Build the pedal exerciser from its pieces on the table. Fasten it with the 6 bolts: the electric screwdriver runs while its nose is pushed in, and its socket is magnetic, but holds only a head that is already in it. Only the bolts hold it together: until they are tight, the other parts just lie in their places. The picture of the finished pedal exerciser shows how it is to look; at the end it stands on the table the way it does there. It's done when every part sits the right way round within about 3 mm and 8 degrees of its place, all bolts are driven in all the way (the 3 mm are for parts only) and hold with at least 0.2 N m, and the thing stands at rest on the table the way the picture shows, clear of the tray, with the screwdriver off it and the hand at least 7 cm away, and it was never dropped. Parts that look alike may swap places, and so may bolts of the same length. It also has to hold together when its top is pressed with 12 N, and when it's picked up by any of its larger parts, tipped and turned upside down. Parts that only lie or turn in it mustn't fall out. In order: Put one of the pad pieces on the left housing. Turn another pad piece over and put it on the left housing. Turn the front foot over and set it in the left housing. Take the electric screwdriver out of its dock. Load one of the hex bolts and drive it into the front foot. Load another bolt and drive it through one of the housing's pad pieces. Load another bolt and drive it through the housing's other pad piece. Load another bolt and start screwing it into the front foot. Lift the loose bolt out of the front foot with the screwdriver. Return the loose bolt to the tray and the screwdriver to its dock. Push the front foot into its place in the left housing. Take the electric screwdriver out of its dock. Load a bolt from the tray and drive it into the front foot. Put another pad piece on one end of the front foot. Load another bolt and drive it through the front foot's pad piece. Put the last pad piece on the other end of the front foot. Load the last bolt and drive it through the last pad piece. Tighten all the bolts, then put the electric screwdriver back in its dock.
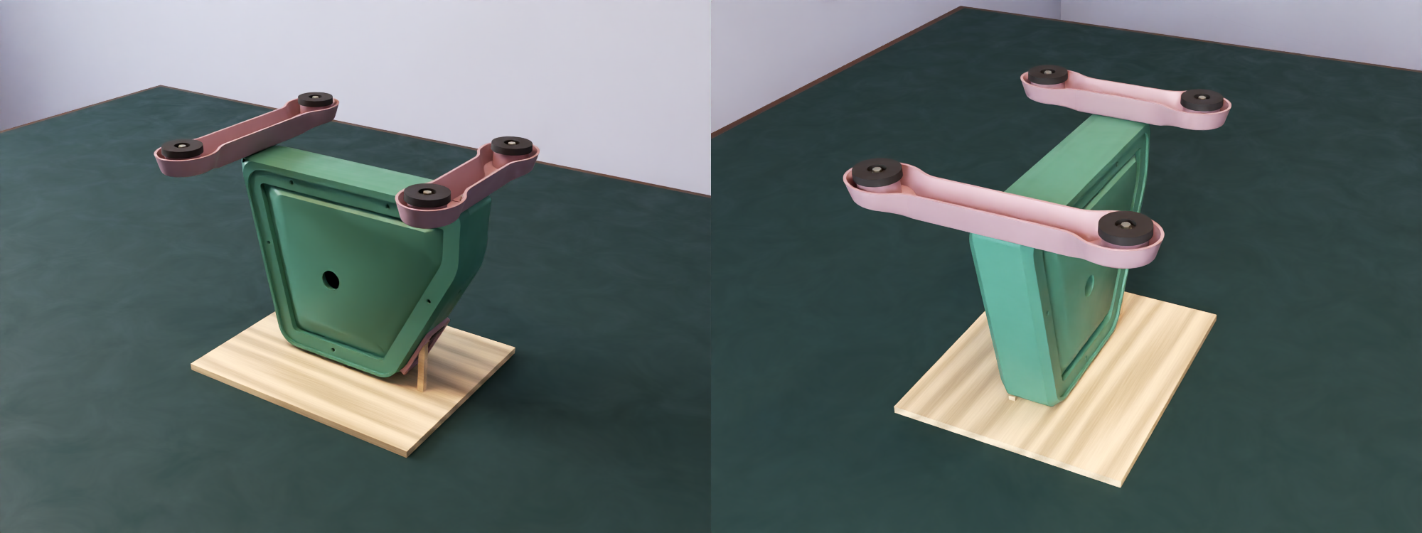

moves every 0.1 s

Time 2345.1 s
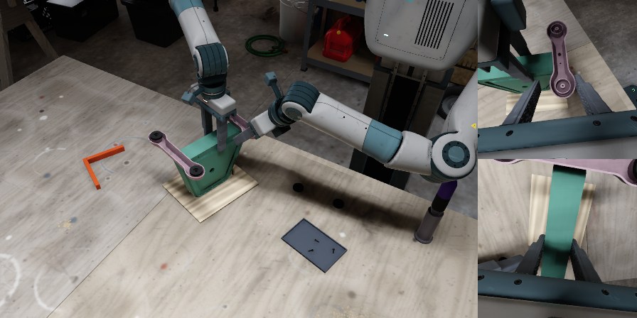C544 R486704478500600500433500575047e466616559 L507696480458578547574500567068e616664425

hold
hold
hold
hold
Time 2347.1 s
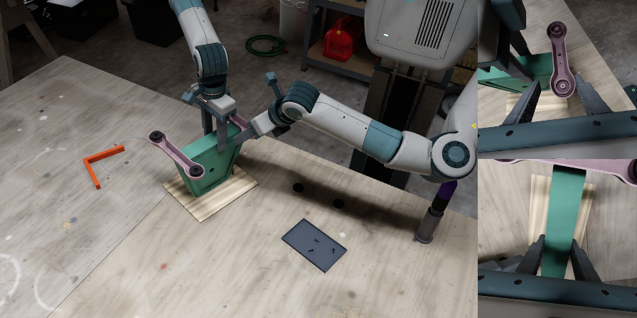C544 R486704478500600500434500575047e466616559 L507696480458578547574500567068e616664425

hold
hold
hold
hold
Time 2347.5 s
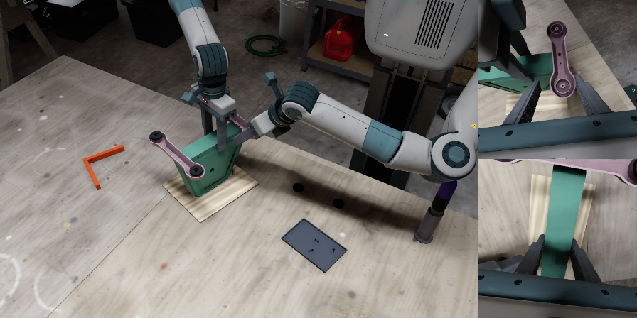C544 R486704478500600500433500575047e466616559 L507696480458578547574500567068e616664425

hold
hold
hold
hold
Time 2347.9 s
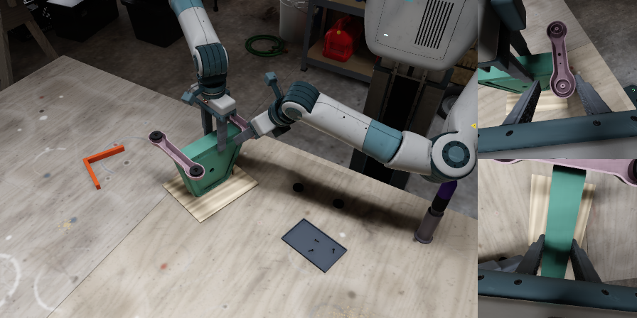C544 R486704478500600500433500575047e466616559 L507696480458578547574500567068e616664425

hold
hold
hold
hold
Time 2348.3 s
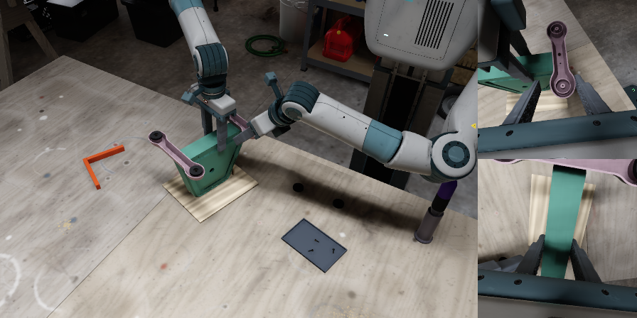C544 R486704478500600500434500575047e466616559 L507696480458578547574500567068e616664425

hold
hold
hold
hold
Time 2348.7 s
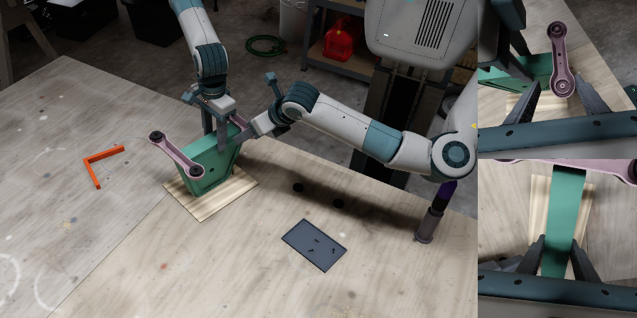C544 R486704478500600500434500575047e466616559 L507696480458578547574500567068e616664425

hold
hold
hold
hold
